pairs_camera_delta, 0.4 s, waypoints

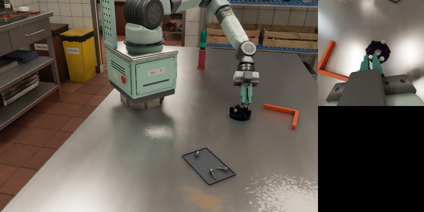R 352 -19 1141, -9 95 -31, -99 -6 11, 13. Camera 1318, 0 -89 -46

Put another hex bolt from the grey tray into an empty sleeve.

position x=-1 y=+7 z=+3 grip=-13
